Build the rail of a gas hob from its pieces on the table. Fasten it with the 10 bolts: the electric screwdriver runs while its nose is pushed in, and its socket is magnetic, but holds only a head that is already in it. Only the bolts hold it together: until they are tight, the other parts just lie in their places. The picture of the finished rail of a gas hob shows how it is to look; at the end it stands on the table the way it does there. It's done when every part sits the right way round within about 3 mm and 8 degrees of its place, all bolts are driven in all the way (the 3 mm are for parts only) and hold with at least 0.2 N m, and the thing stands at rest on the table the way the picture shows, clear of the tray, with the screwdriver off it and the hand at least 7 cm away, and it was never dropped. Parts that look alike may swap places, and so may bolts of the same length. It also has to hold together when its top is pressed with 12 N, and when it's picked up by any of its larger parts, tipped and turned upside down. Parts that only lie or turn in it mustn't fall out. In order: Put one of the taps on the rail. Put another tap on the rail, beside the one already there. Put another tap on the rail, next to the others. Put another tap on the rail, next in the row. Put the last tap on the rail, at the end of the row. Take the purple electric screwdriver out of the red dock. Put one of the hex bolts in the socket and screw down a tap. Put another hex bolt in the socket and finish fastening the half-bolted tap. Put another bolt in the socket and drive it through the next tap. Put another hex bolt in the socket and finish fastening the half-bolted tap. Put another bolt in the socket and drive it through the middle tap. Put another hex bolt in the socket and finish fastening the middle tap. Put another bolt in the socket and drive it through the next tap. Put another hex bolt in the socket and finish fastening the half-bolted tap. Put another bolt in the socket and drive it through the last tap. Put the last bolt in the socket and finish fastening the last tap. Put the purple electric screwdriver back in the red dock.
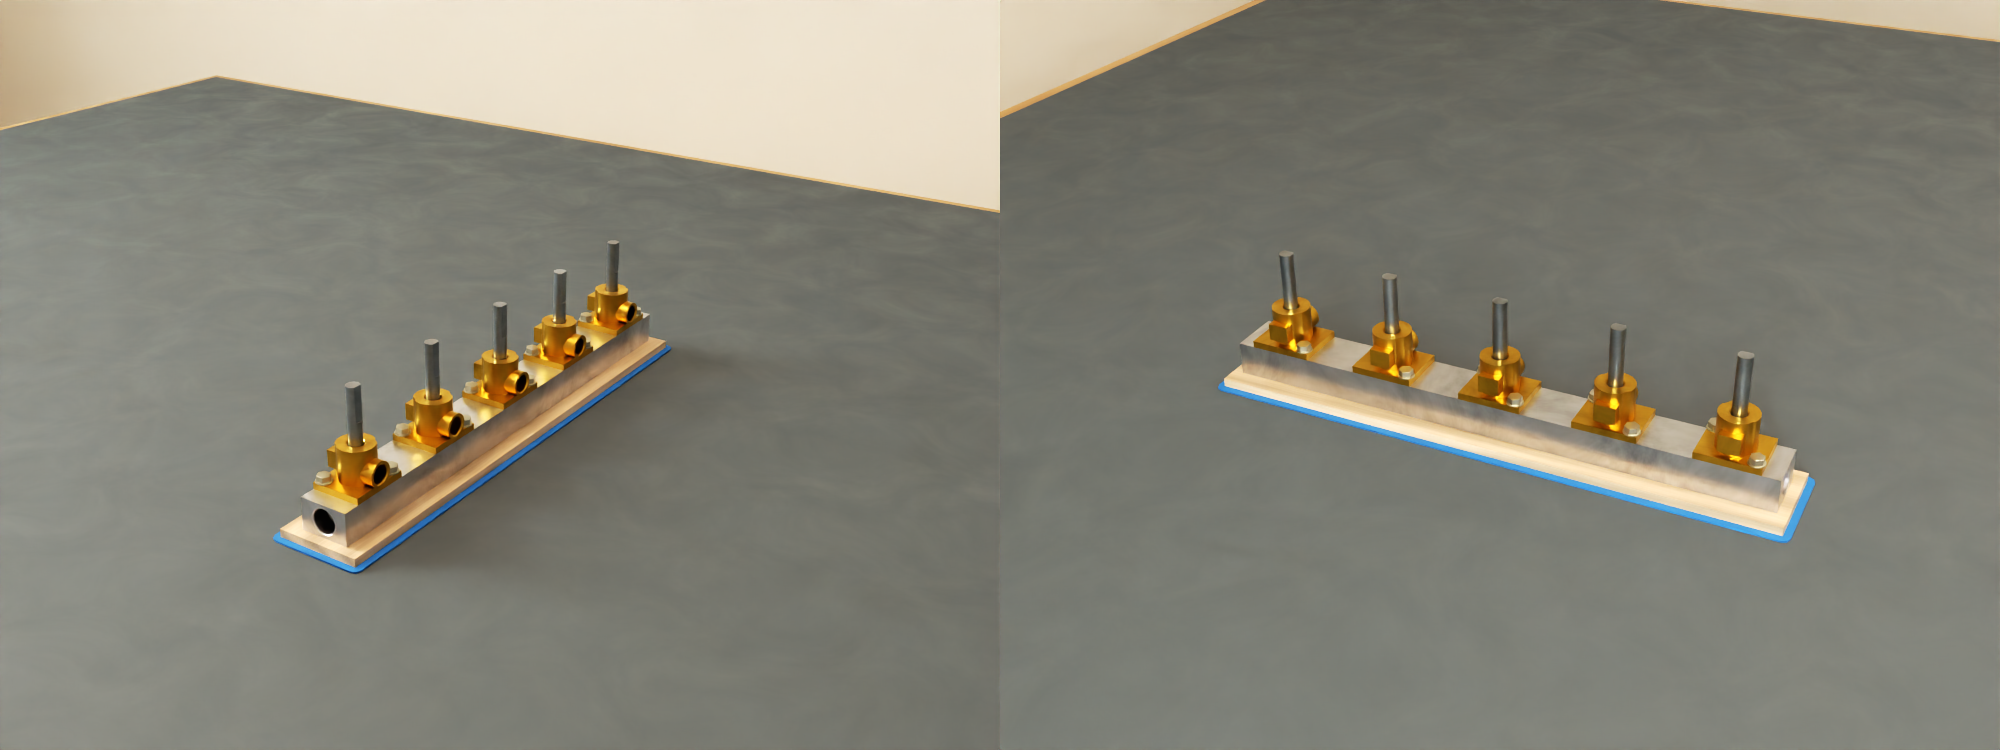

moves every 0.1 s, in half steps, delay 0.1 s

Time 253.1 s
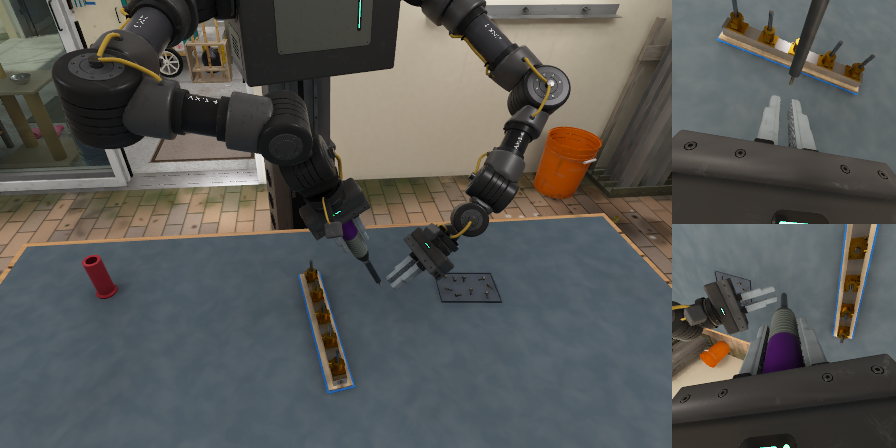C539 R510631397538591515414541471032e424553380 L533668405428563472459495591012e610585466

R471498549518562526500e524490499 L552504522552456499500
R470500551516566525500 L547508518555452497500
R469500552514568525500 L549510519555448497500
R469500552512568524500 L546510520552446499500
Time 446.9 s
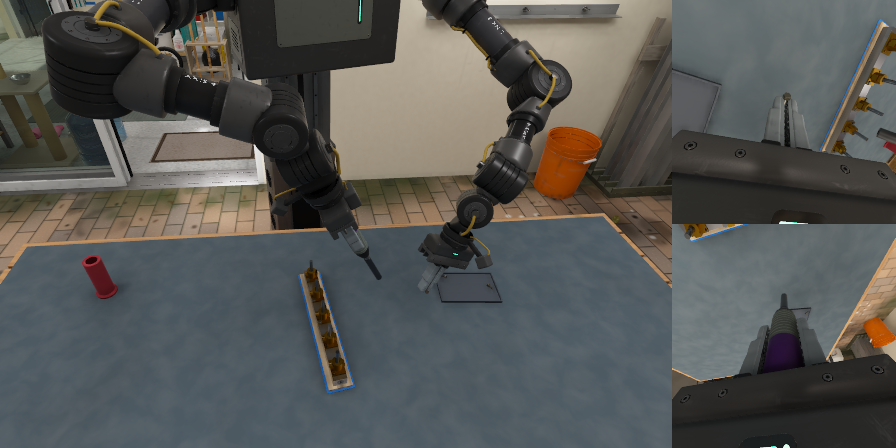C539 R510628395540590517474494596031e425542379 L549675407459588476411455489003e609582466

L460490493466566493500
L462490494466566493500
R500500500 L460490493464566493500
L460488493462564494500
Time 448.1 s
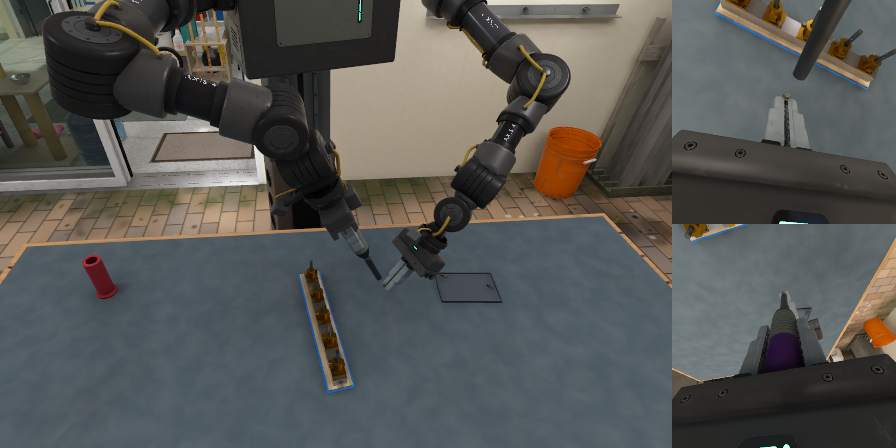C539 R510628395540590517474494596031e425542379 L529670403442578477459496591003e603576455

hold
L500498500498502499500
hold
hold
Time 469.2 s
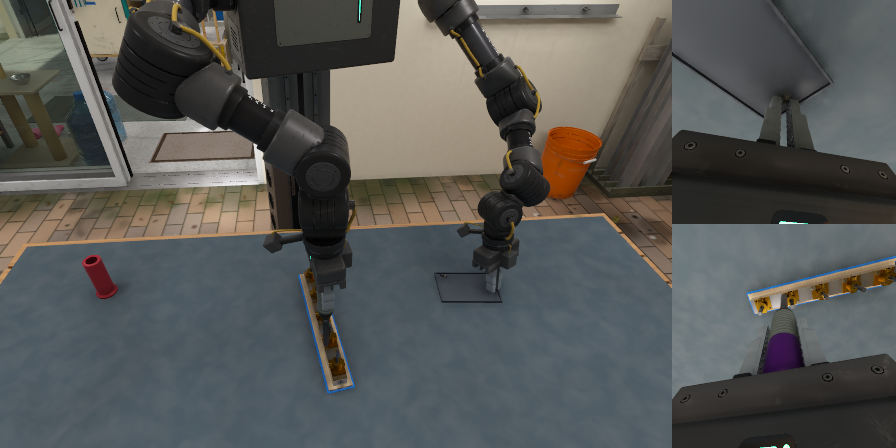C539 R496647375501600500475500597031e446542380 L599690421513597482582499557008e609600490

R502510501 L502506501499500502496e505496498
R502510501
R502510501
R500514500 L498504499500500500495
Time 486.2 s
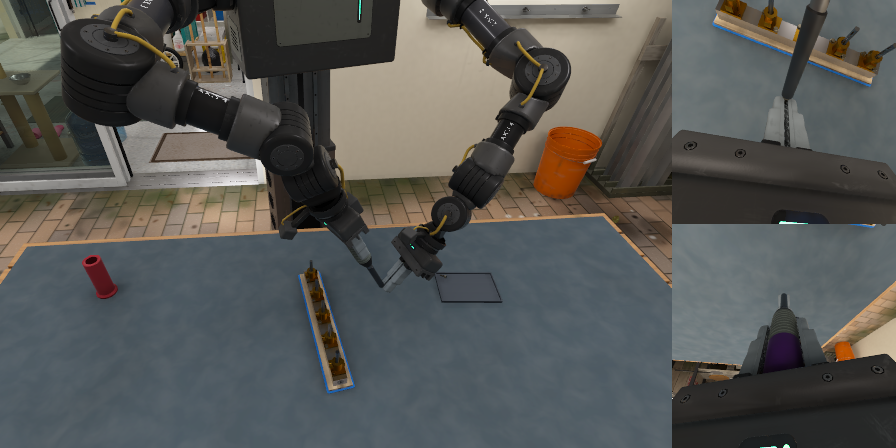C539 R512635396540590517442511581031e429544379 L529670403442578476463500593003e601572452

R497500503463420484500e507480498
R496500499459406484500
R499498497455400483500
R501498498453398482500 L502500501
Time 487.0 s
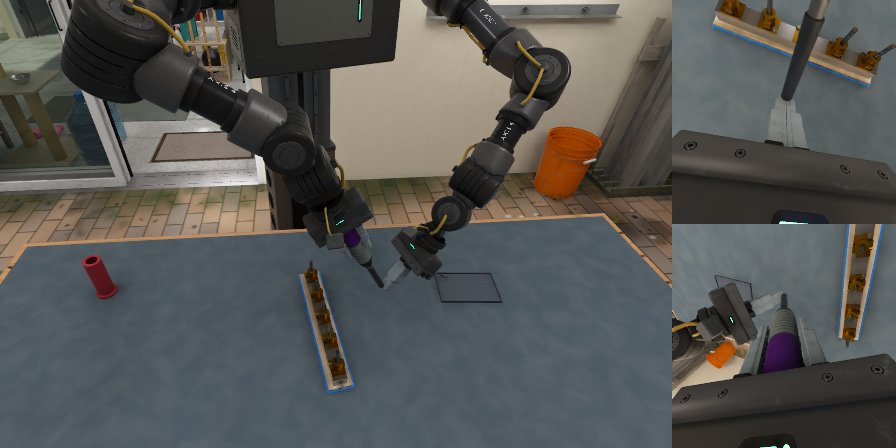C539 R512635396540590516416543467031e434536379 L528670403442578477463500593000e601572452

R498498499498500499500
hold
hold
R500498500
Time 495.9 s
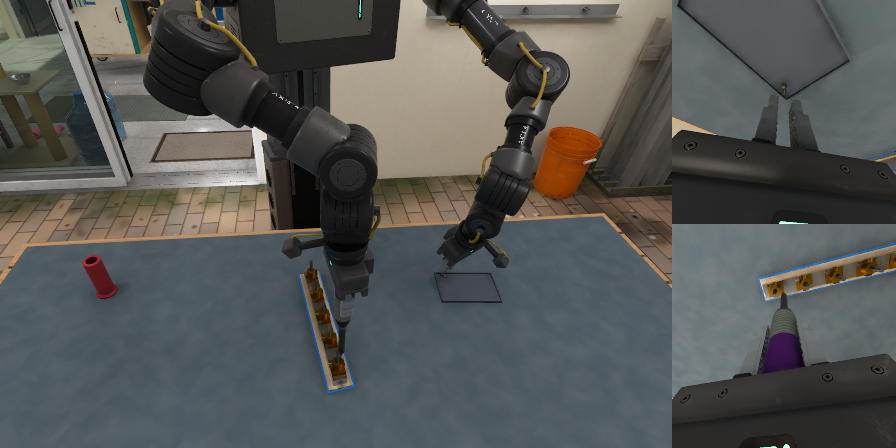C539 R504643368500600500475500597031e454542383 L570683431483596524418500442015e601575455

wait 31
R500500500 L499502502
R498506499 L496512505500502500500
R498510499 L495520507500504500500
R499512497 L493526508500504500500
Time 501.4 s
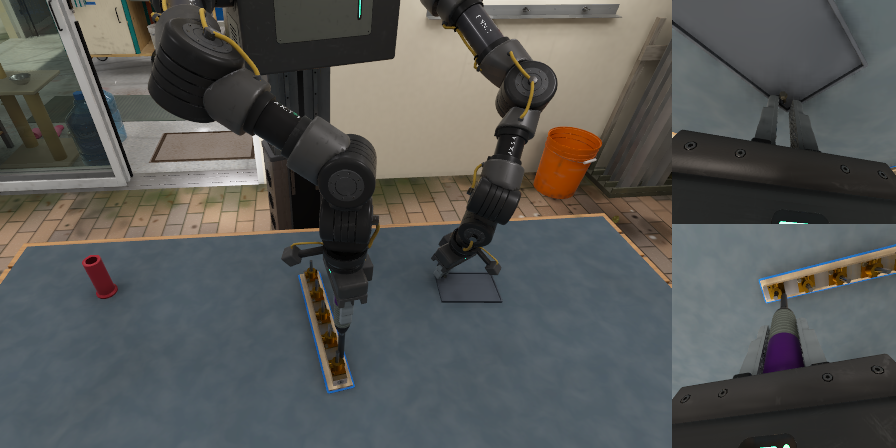C539 R504646367499600500475499597031e455545383 L569690433484596524417500445015e597579455

R492498503
R496498500
R501500498
hold
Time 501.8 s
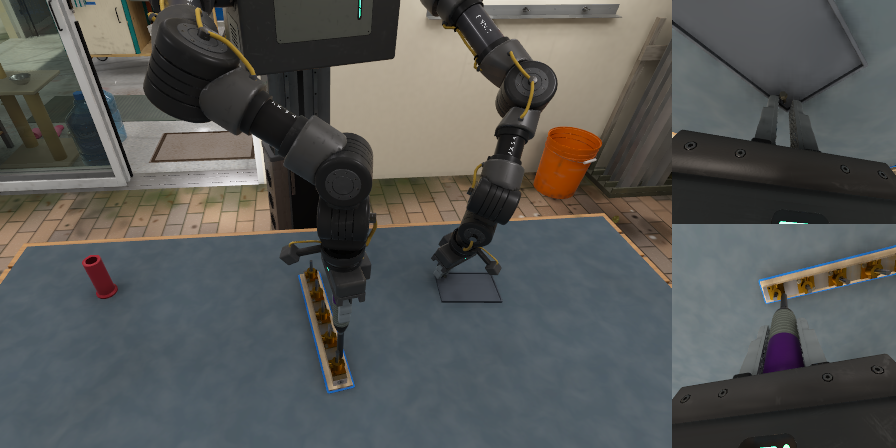C539 R503646367500600500475500597031e453545383 L569690433484596524417500445015e597579455

hold
hold
hold
hold
hold
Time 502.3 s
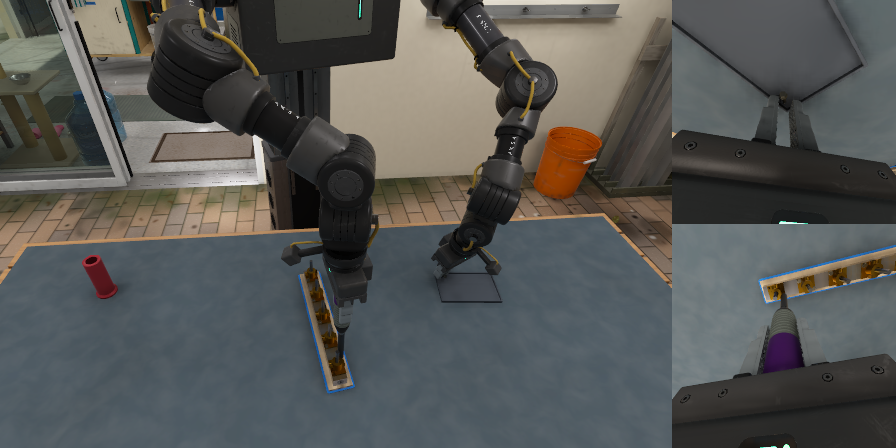C539 R504647367500600500475500597031e454545383 L569690433484596524417500445015e597579455

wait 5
L497506501500500500493
R500502500
R500506500
R500510500
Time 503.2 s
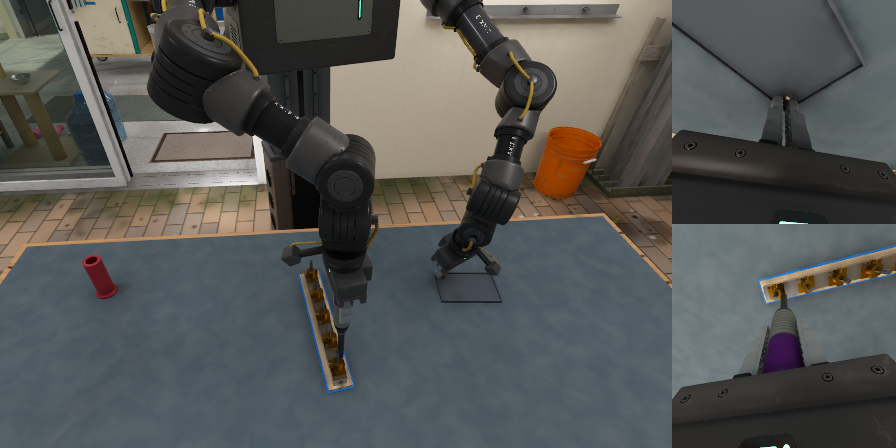C539 R504647367500600500475500597031e454546383 L569690433484596524417500445006e597580455

R500510500
R500510500
R500514500 L499504502500500500494
R500516500
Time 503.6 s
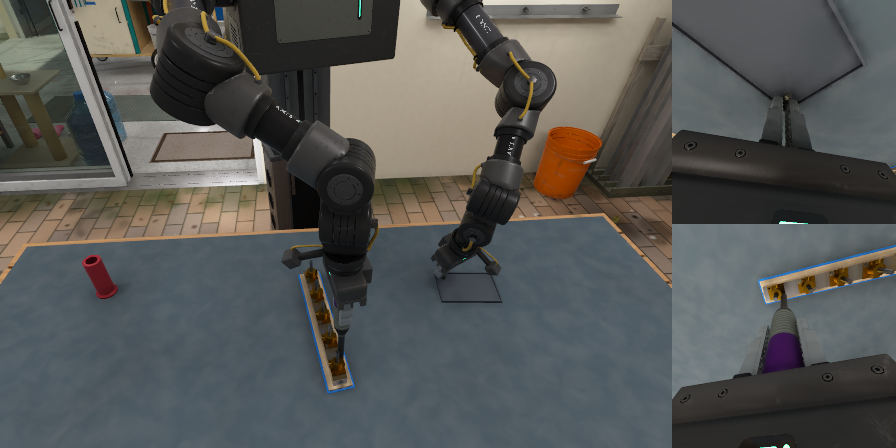C539 R504648367500600500475500597031e455546383 L569690433484596524417500445006e597580455

R500518500
L499504502
hold
hold
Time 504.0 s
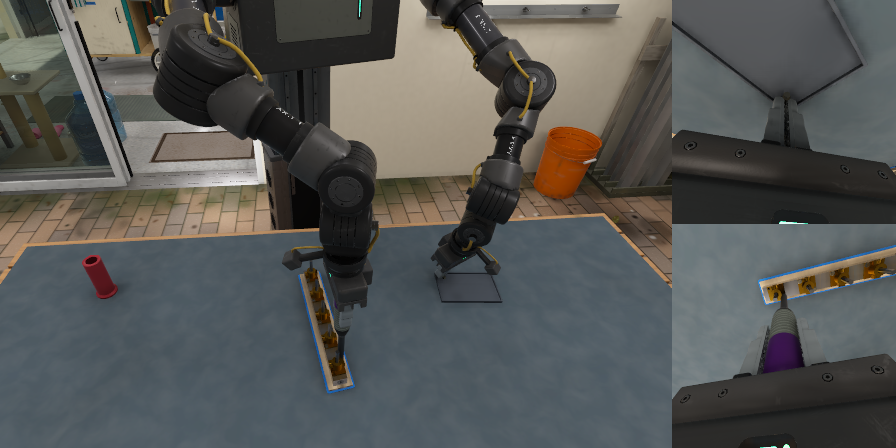C539 R504649367499600500475500597031e456547384 L569690433484596524417500445003e597580455

L499504502
hold
hold
hold
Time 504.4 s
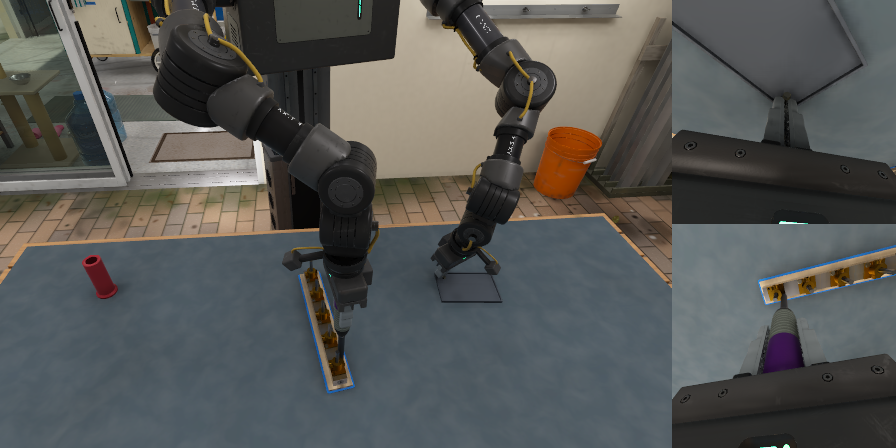C539 R504649367499600500475500597031e456547384 L569690433484596524417500445003e597580455

hold
hold
hold
hold
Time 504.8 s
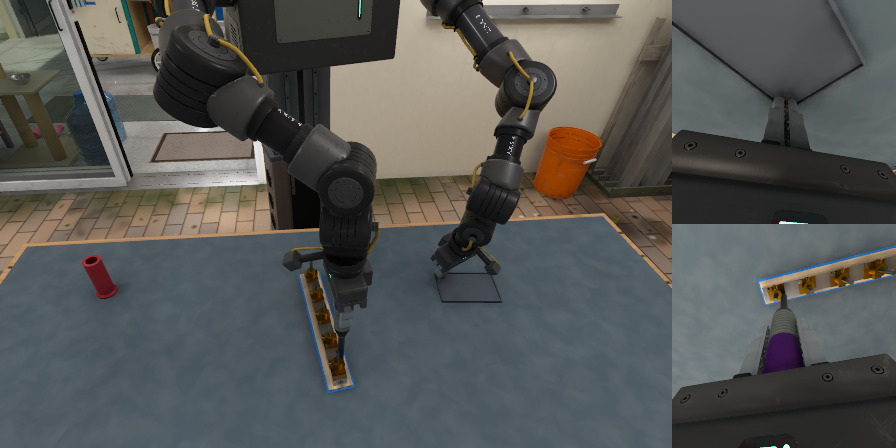C539 R504649367499600500475500597031e456547384 L569690433484596524417500445003e597580455

hold
hold
hold
hold
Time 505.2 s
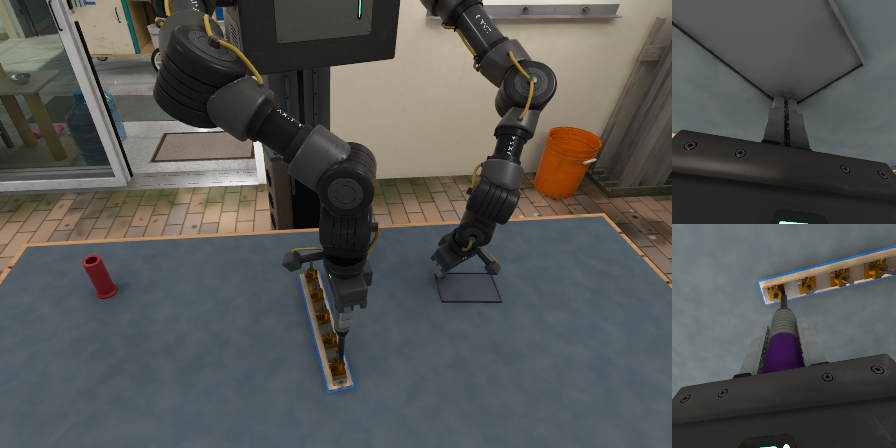C539 R504650367499600500475500597031e456547384 L569690433484596524417500445003e597580455

hold
hold
hold
hold
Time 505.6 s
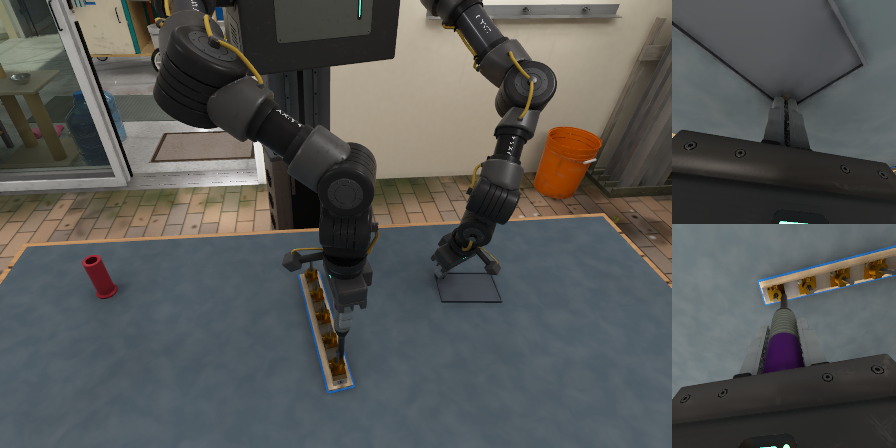C539 R504650367499600500475500597031e456548384 L569690433484596524417500445003e597579455

hold
hold
hold
hold
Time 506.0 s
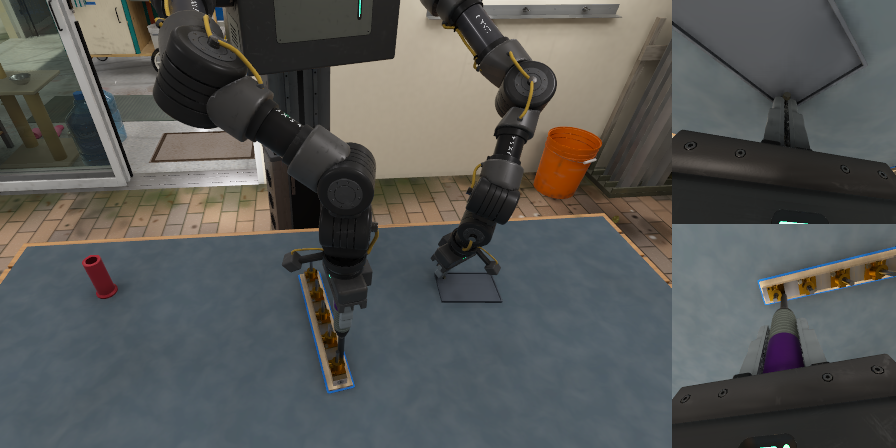C539 R504650367500600500475500597031e456548384 L569690433484596524417500445003e597580455

hold
hold
hold
hold
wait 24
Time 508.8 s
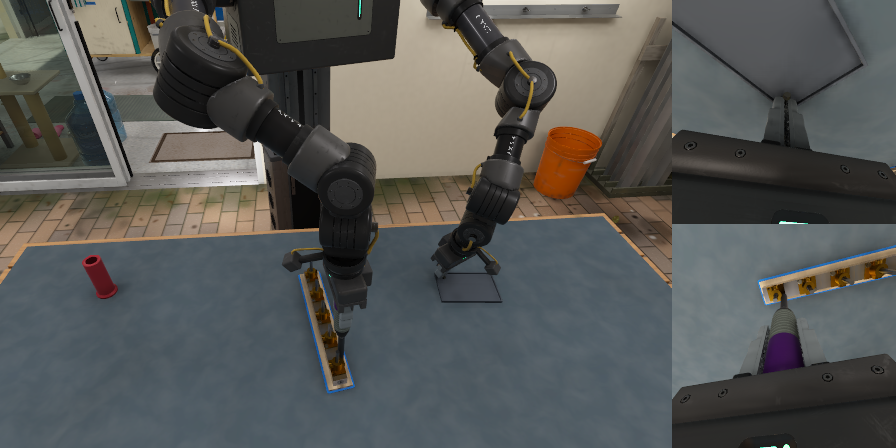C539 R504650367500600500475500597031e456548384 L569690433484596524417500445003e597579455

hold
hold
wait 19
R500506500 L499502502
R500492500 L503488499
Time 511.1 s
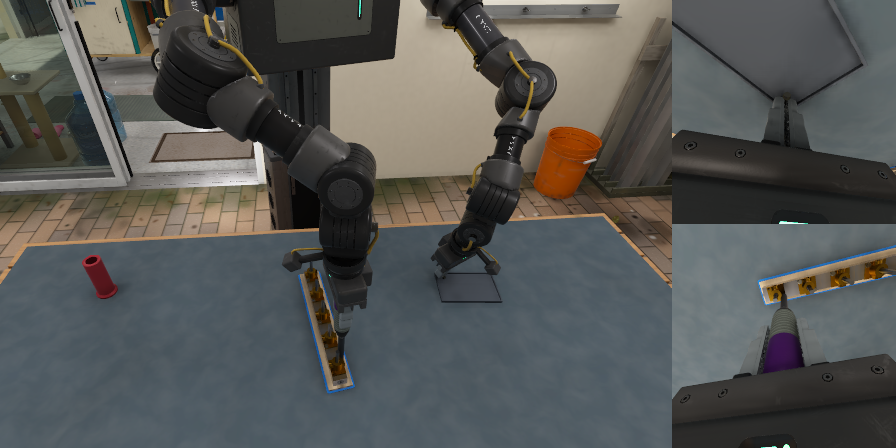C539 R504650367500600500475500597031e456548384 L569690433484596524417500445003e597580455

R499474502 L501472492499504502500
R502450505 L489462479492520510500
R505428510501500498500 L469464469482538519500
R507424531504500489500e463450486 L454470465473554526500
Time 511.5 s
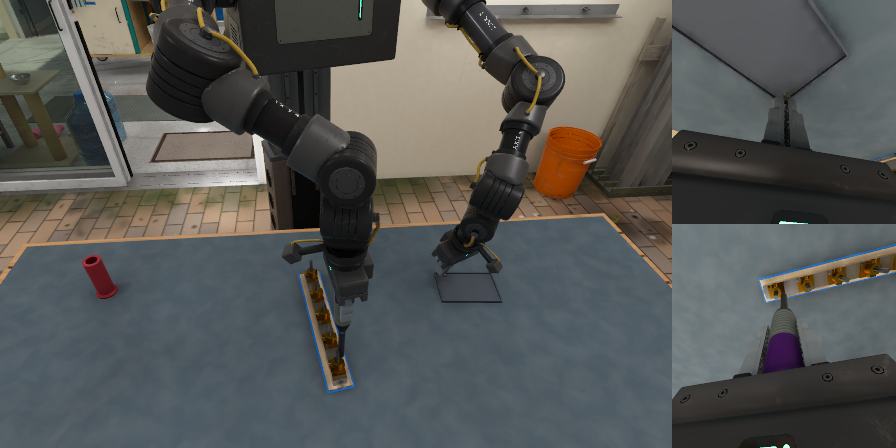C539 R505641368500600500475500597031e453542382 L566684429481596521411492456003e600575454

R510434553510500480500 L447476465468560528500
R514454570513500471500 L443478463465562525500
R515472577515500467500 L443482463463562524500
R515482577516502465500 L444480461462562522500
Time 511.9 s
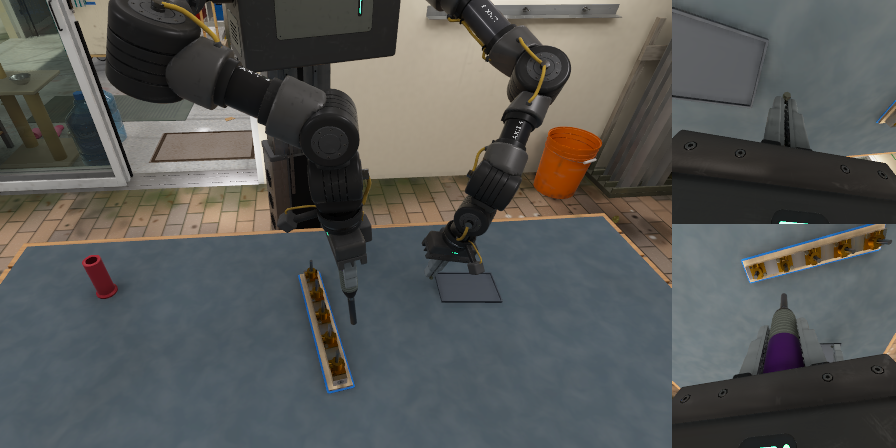C539 R507632378514599506475498597031e444537380 L557680423472595511404473494003e600572453

R515484572513502466500 L446482462460562521500
R513484561511500472500e439522498 L444480461457560518500
R510486551509500478500 L445480464455560517500
R507490537508500484500 L445480464454558514500
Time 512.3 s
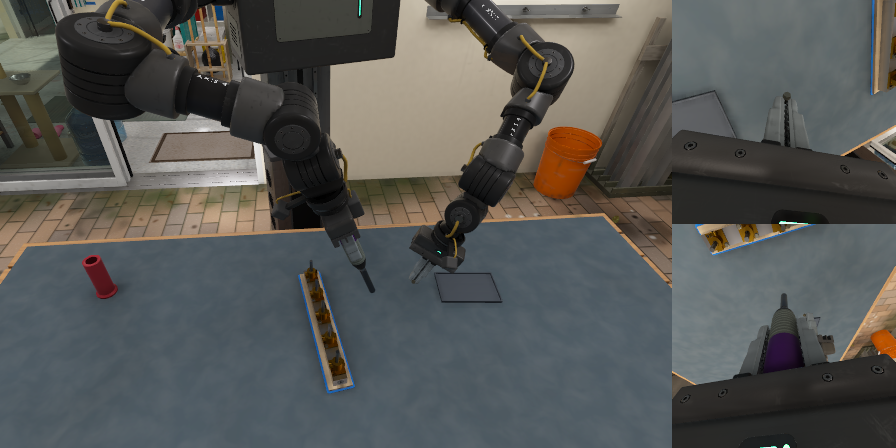C539 R509629391534593513475495597031e429542379 L546677415462592498416466542003e601570452

R508492524507500488500 L447476460453558512500e491486490
R503498514 L447480465452554507500
L453482467455550506500
L459486473462542505500
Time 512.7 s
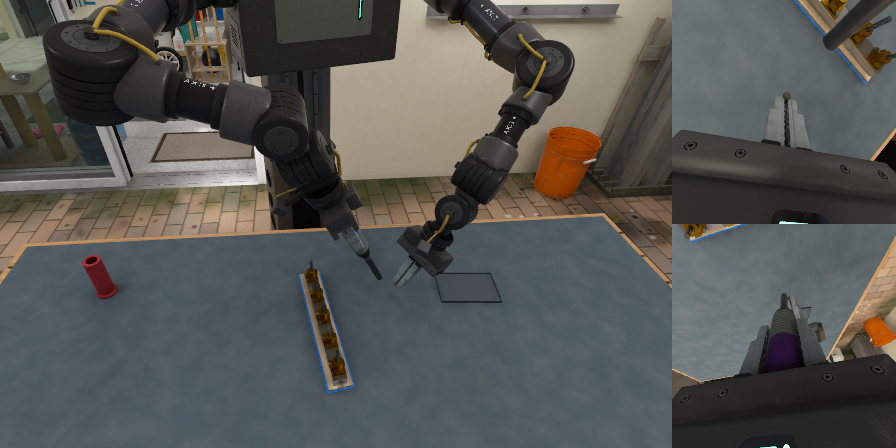C539 R510628395540590517474493596031e425545379 L536673408453587487442481579003e600568450

L466486476466534504500
L476490484476524501500
L483494489483516500500
L490496494491508501500
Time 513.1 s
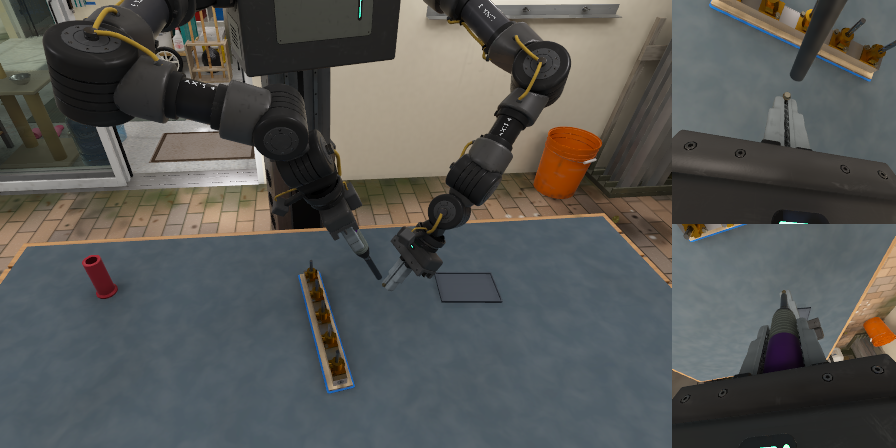C539 R510628395540590517474493596031e425545379 L529670403447583480462499592003e598568449

hold
hold
hold
hold
hold
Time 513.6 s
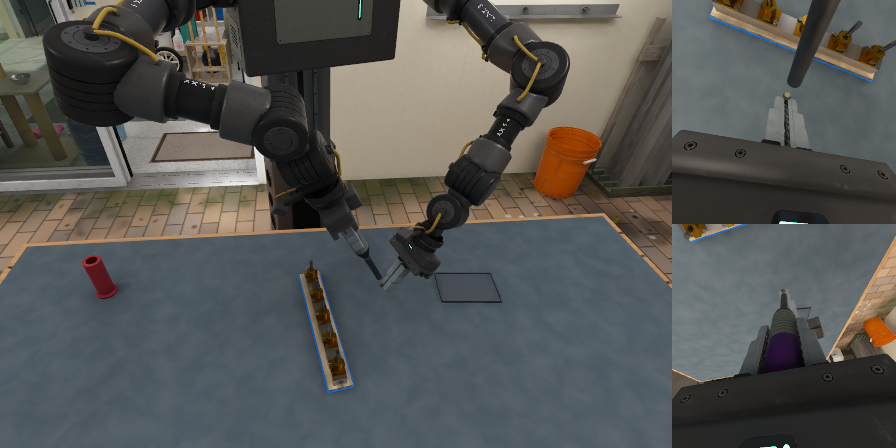C539 R510628395540590517474493596031e425545379 L529670403447582479463500593003e598568449

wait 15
R500500500
R502508501
R504520501
R506524502
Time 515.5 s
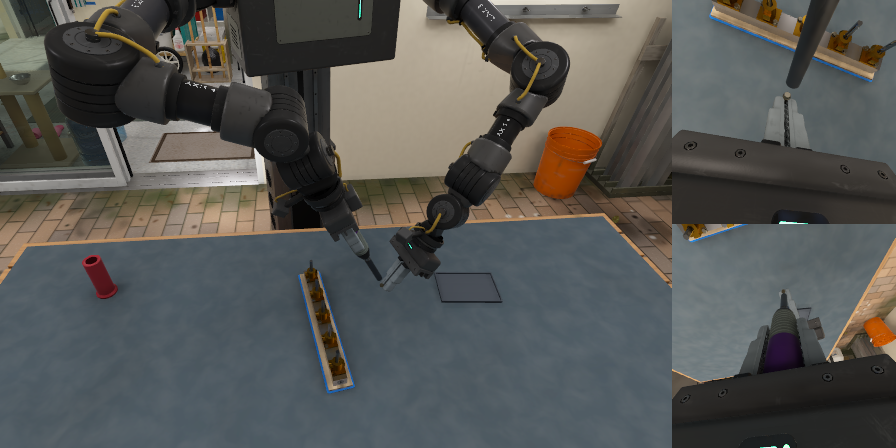C539 R511630396540590517474493596031e425545379 L529670403447582479463500593003e598568449

R506520502
R506514502
R503510503 L500498500
R503506503
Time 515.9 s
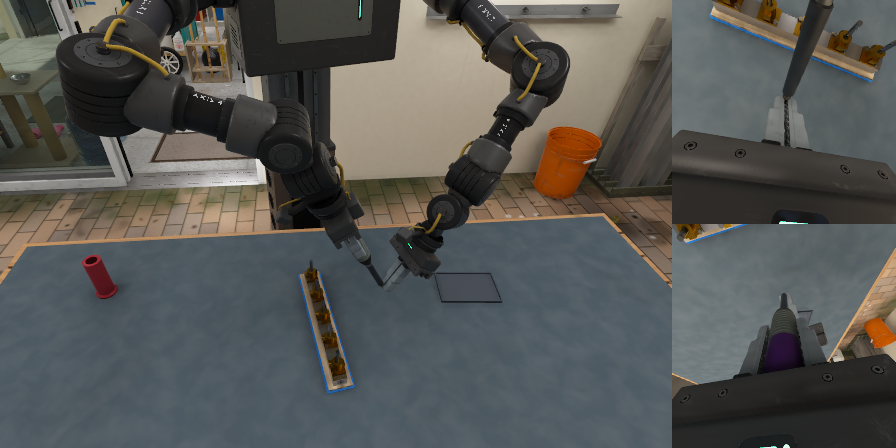C539 R512634396540590517474493596031e426548380 L529670403447582479463500593003e598568449

R503504503
R504502501
R504500501
R500500504496492499500
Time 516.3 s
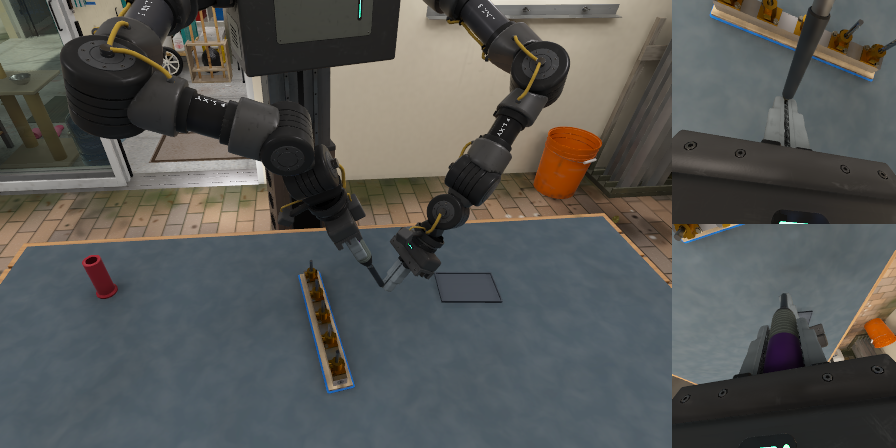C539 R512635396540590517474493596031e427549380 L529670403447582479463500593003e598568449

R496500505493482495500
R496502500490474494500
R497504497488468493500
R502502494483462494500e511486498
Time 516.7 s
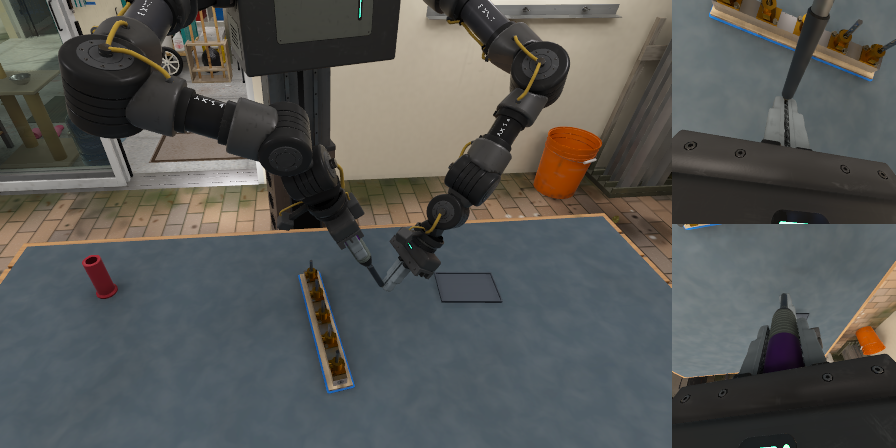C539 R512635396541590517463500593031e426549380 L529670403447582479463500593003e598568449

R508500497481458495500 L500496500
R507498505475450493500
R505500510472444489500
R499500508467430485500
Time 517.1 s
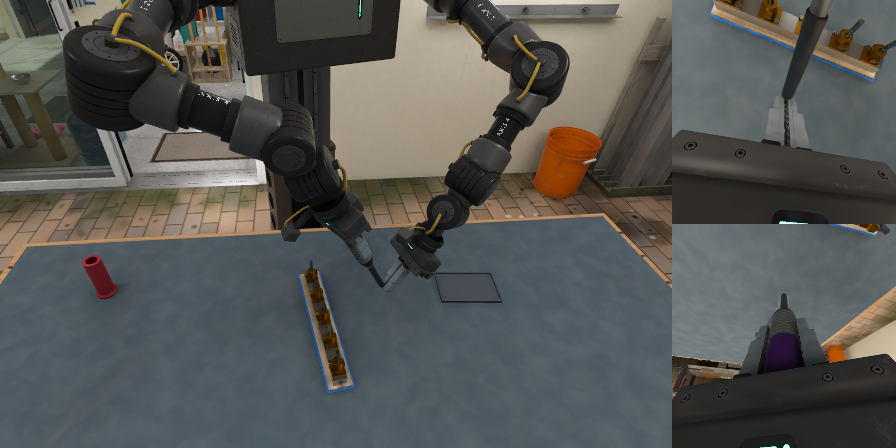C539 R513635396540590517436514576031e429546380 L529670403447582479463500593003e598568449

R497502501463416484500e508480497
R498502499458404482500
R501500498456398481500
R503498499453396482500e518472498
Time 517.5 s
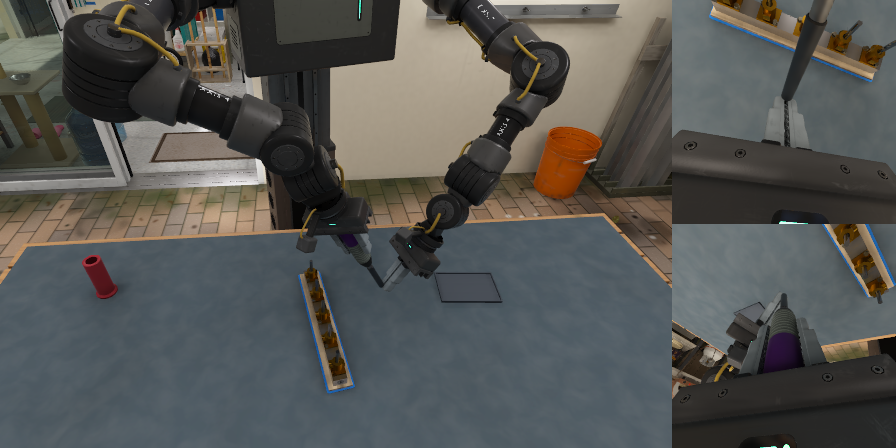C539 R512635396540590516409539513031e430542379 L529670403447582479463500593001e598568449

R502498501457402483500
R499498502472438489500
R499500502487474495500
hold
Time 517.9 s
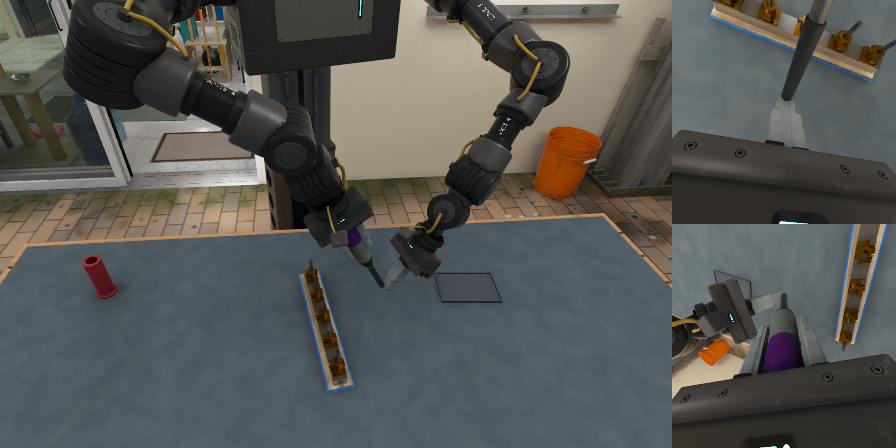C539 R513635396540590516417543464031e432539379 L529670403447582479463500593000e598568449

hold
R500498500500500500500
hold
hold
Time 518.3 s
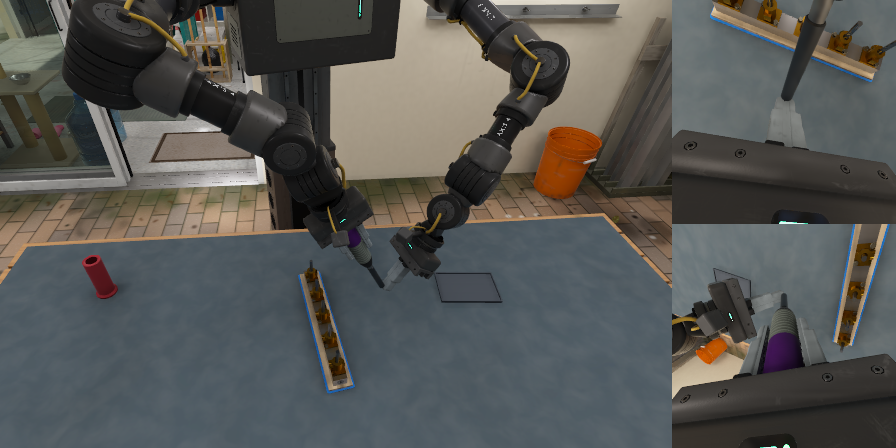C539 R513635396540590517418543463031e432538379 L529670403447582479463500593000e598568449

hold
hold
hold
hold
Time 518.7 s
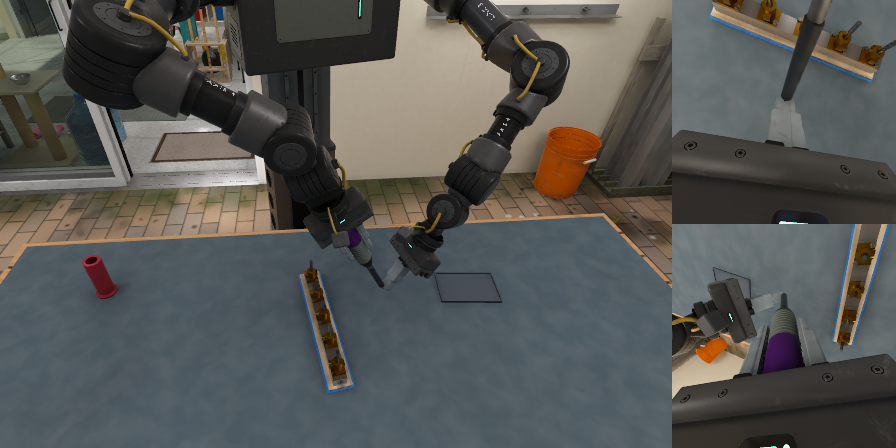C539 R513635396540590517418543463031e433538379 L529670403447582479463500593000e598568449

hold
hold
hold
hold
